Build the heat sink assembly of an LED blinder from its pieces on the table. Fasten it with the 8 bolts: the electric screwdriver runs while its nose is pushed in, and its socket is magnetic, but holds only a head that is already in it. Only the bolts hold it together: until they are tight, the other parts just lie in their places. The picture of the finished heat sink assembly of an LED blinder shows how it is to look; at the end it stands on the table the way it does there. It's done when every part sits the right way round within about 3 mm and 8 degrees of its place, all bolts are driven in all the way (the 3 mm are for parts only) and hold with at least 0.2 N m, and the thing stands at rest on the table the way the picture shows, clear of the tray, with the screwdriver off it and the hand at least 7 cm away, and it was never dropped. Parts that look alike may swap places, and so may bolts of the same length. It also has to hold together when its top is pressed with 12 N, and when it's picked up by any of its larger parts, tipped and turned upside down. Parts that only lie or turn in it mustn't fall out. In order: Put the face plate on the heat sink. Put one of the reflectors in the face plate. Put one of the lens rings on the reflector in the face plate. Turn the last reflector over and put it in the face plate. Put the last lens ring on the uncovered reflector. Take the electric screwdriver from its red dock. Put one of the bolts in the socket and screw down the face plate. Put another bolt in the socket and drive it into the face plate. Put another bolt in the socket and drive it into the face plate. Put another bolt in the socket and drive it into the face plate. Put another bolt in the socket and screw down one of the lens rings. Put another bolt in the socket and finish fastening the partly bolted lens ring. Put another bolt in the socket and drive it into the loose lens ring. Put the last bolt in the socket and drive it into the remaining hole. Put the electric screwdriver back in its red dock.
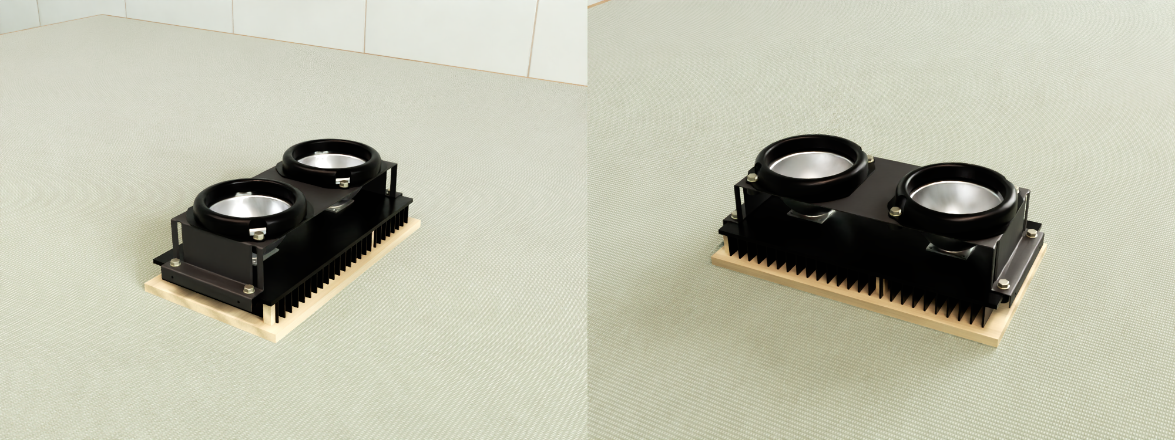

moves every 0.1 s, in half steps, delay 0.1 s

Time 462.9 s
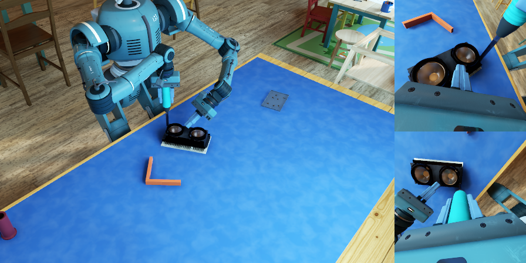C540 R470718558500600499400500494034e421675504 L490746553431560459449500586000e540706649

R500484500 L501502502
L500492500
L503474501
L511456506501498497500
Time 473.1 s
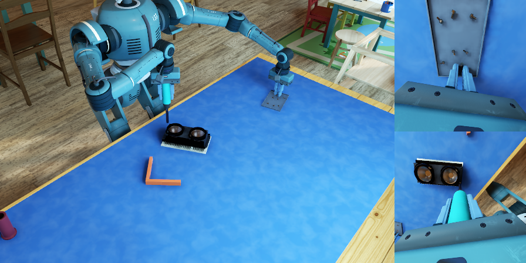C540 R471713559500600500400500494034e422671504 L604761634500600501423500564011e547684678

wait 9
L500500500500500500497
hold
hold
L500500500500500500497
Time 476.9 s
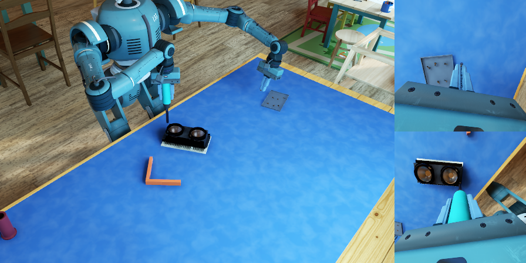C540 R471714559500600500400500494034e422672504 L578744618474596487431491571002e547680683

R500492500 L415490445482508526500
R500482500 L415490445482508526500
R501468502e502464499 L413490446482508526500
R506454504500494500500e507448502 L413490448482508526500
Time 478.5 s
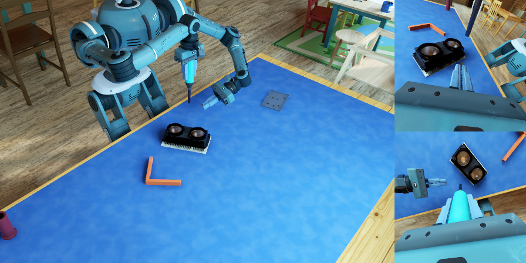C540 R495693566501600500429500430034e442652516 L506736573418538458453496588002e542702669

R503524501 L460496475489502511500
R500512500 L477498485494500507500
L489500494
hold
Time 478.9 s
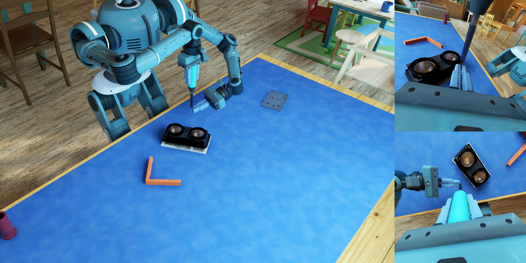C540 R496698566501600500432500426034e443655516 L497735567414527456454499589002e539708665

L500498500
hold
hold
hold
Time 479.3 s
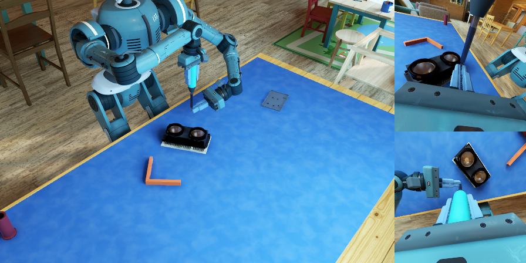C540 R496698566501600500432500426034e443655516 L496735567414527456454499589002e539708665

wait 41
R501500502
R503500501
R503502501
R503502501
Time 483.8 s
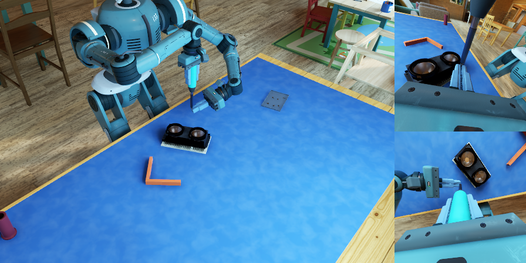C540 R497699567501600500432500427034e443655516 L496735567414527456454499589002e539708665

R500504500
R500504500
R500498500
hold
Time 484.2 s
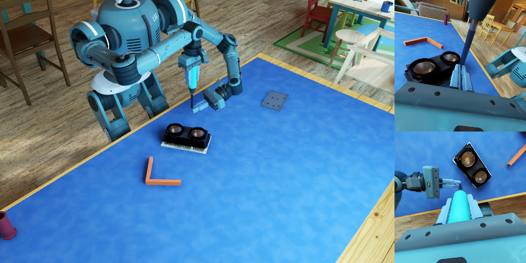C540 R497700567501600500432500427034e443655516 L496735567414527456454499589002e539708665

L500498500
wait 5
R500498500500498500500
R500500500500478500500
R500502500500454500500
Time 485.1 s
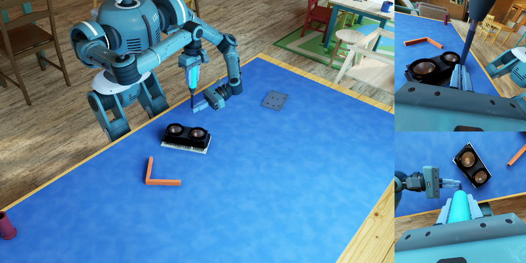C540 R497699567501600500433500426034e443655516 L496735567414527456454499589002e539708665

R498502501499438498500
R498500501499434498500
R498498501500436500500
R500498500501442502500
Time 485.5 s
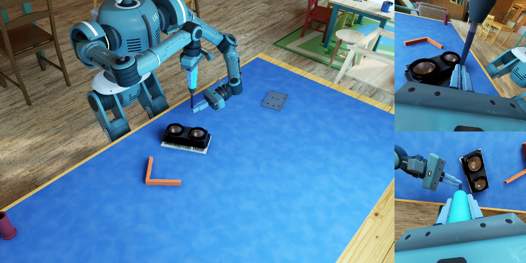C540 R497700567501600500466500406034e443657516 L496735567414527456454499589002e539708665

R500498500501482502500
R498498501500530500500
R498498501500558500500
R500498500500566500500
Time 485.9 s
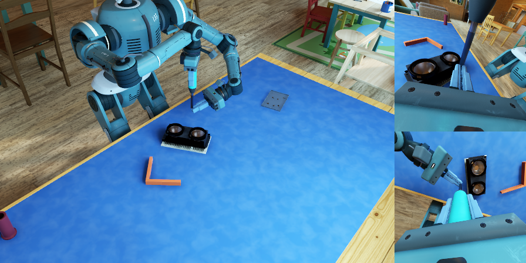C540 R497700567501600500484500401034e443657516 L496735567414527456454499589002e539708665

R500498500501566502500
R500498500500564500500
R500498500500566500500
R500498500500570500500
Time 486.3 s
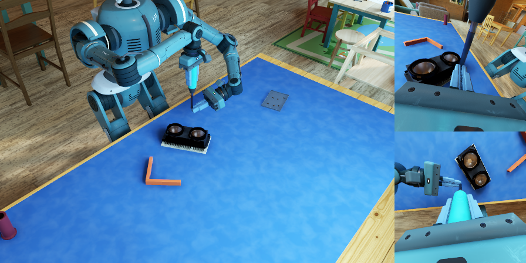C540 R497700567501600499437500422034e443656516 L496735567414527456454499589002e539708665

R500498500500572500500
R500498500500566500500
R500498500500530500500
R500498500500492500500
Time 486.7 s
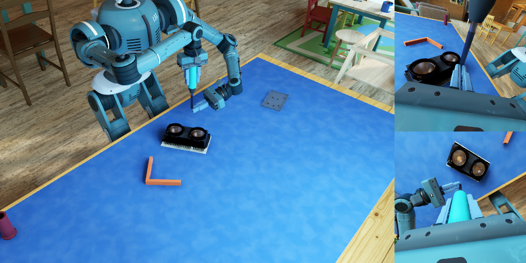C540 R497700567500600499407500462034e443655516 L496735567414527456454499589001e539708665

R500498500500480500500
hold
hold
hold
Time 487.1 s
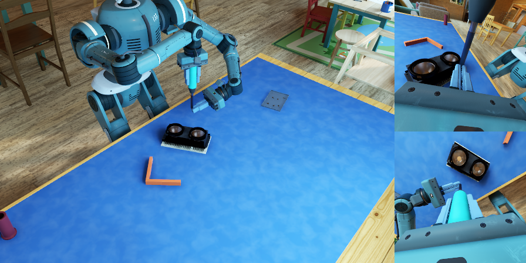C540 R497700567500600499410500457034e443655516 L496735567414527456454499589001e539708665

hold
hold
hold
hold
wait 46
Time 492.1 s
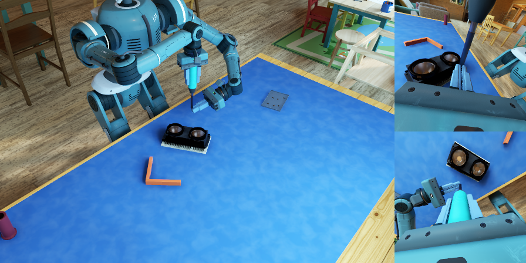C540 R497700567500600499410500457034e443655516 L496735567414527456454499589001e539708665

hold
hold
hold
hold
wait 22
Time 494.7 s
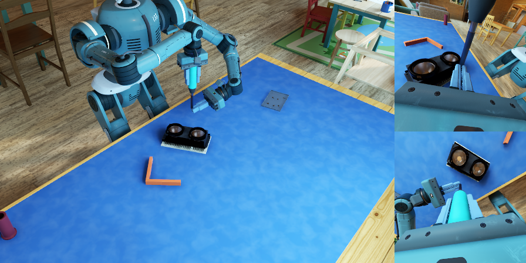C540 R497700567500600499410500457034e443655516 L496735567414527456454499589001e539708665

hold
L500500500500500500508
hold
hold
R500496500 L503500501
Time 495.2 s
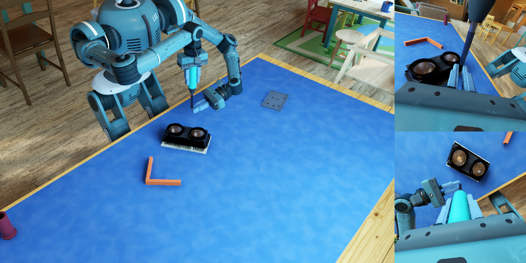C540 R497700567500600499410500457034e443655516 L496735567414527456454499589009e539708665

R498490501 L506498504
R500476500 L513490506
R500460500 L516480509
R511456483 L513470499501498497500
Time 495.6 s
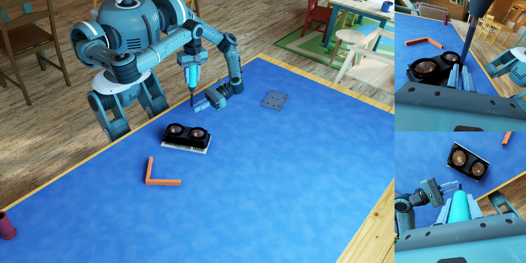C540 R497697567500600499410500457034e443654516 L498734568414527456454499589009e539707666

R523462455 L501466487504498494503
R533480429 L488476470505496492503
R539502417 L477494457506494489490
R540524414 L469518454506494487500
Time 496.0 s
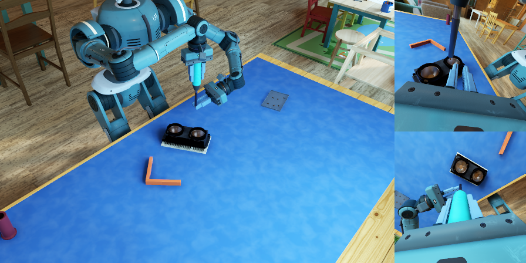C540 R501691558500600499410500457034e442651516 L498728565416531455452499588012e541704665

R536536415499500498500 L469536454505494490500
R534548421 L474552461505496492500
R535560429 L480556471504496494500
R527572449 L489550483
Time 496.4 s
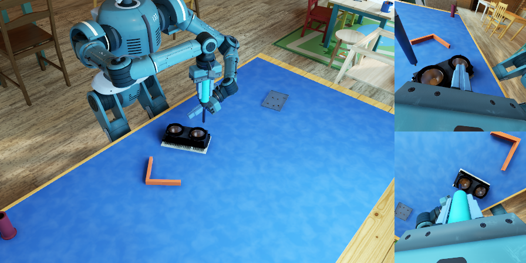C540 R508698541501600499410500457034e440656514 L492735556421539454449499586000e540706656

R513580472 L493538492501498497500
R502572489 L497520497
R499558496
R500538500
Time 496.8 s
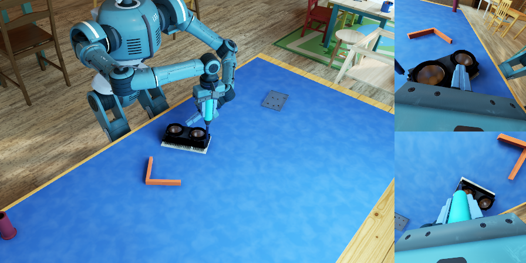C540 R512714533501600499410500457034e440664513 L490743553422541453448499585000e538709654

R501522502 L501500502
R501508502
hold
hold
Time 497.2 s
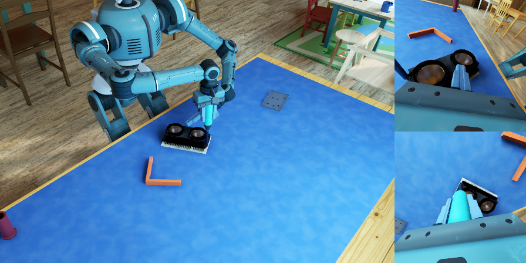C540 R512720533501600499410500457034e440667513 L491743554422541453448499585000e538709654

hold
hold
hold
hold
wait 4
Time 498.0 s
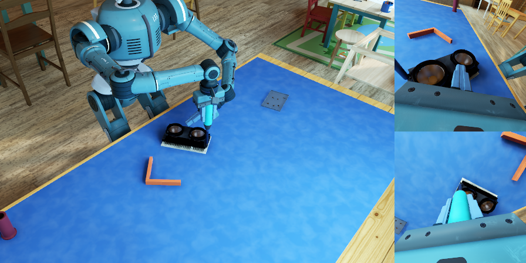C540 R512720533501600499410500457034e440667513 L491743554422541453448499585000e538709654

hold
hold
hold
hold
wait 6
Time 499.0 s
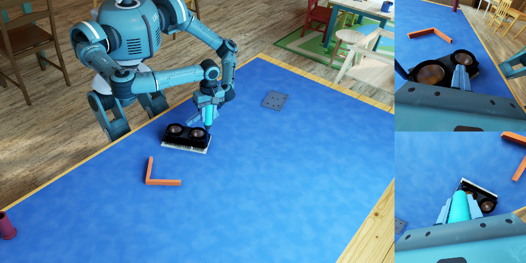C540 R512720533501600499410500457034e440667513 L491743554422541453448499585000e538709654

hold
hold
hold
hold
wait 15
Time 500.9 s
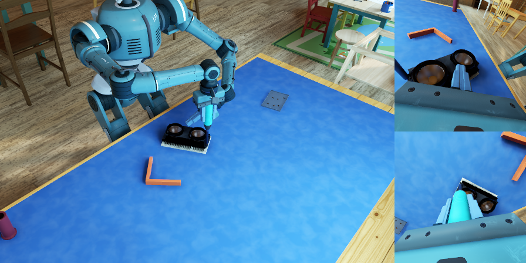C540 R512720533501600499410500457034e440667513 L491743554422541453448499585000e538709654

hold
hold
hold
hold
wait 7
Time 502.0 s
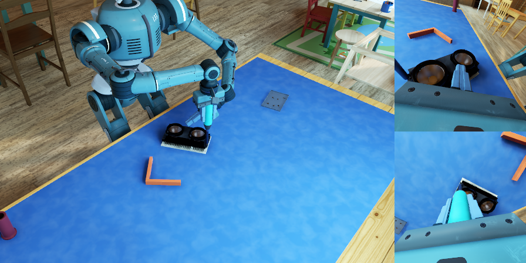C540 R512720533501600499410500457034e440667513 L491743554422541453448499585000e538709654

hold
hold
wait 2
R496498500
R492498501
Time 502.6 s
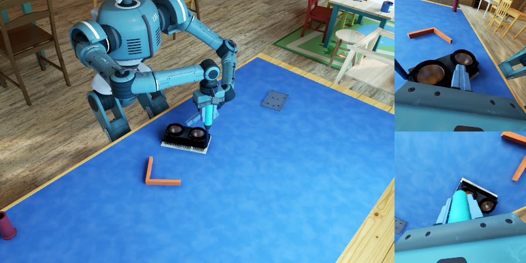C540 R512720533501600499410500457034e440667513 L491743554422541453448499585000e538709654

R494500500 L503504501
L503506501
R500502500 L500506500
R500502500 L497506499
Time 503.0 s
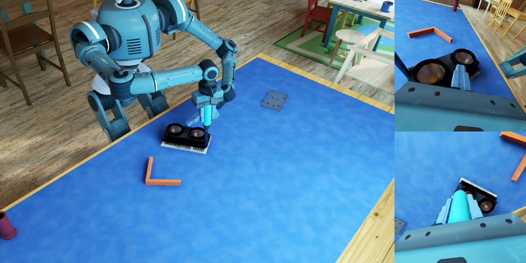C540 R511720533501600499410501457034e439667512 L491744554422541453448499585000e538709654

R500502500 L498506501
R500502500 L500504500
L500504500
R500502500 L500506500
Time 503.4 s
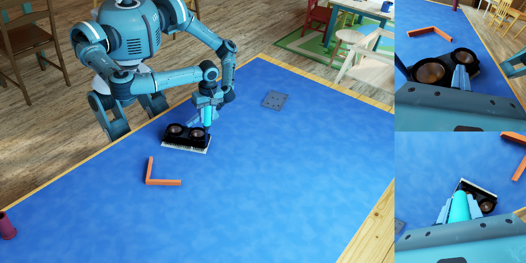C540 R511721533501600499410500457034e439667512 L491745554422541453448499585000e538710654

L500508500
L500508500
L501510502
hold
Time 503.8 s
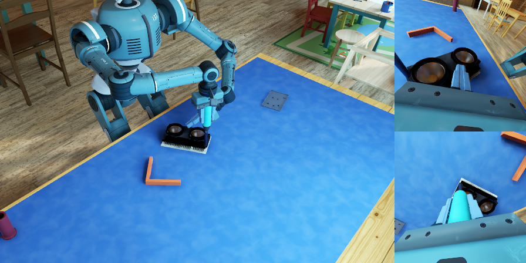C540 R511721533501600499410500457034e439668512 L491746553422541453448500585000e537710653

hold
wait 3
R500500500
R500504500
R502510499
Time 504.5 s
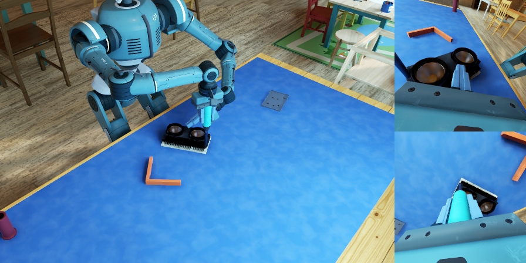C540 R511721533501600499410501457034e439668512 L491746553422540452448500585000e537711654

R502510499
R502512499
R501512502
hold
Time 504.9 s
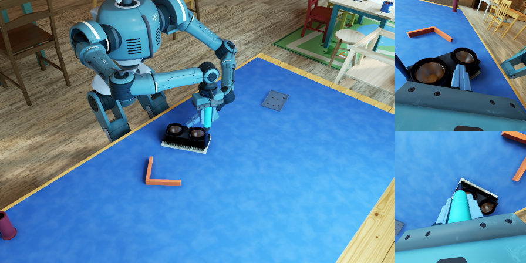C540 R511723533501600499410500457034e439668512 L491746554422540452448500585000e537711654

R498508501
hold
R499508498
hold
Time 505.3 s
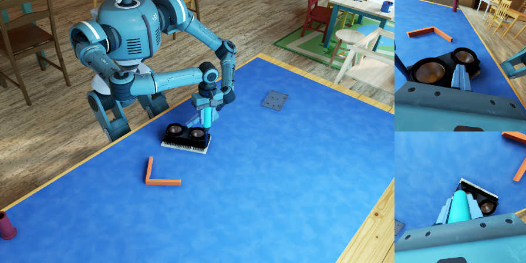C540 R511723533501600499410501457034e439668512 L491746554422540452448500585000e537711654

R501510497
hold
hold
R502508499
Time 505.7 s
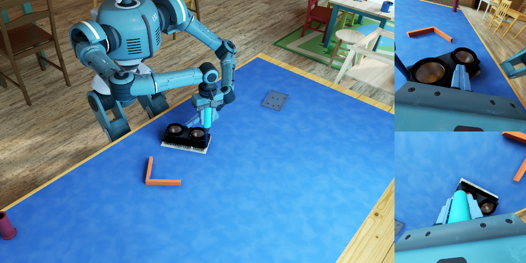C540 R511723533501600499410501457034e439669512 L491746554422540452448500585000e537711654

R503510501
R501510502
hold
hold
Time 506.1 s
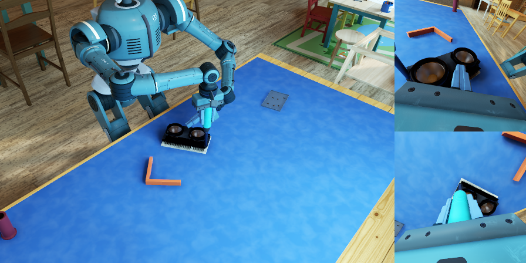C540 R511723533501600499410500457034e440669513 L491746554422540452448500585000e537711654

R499508498
hold
R499510498
hold
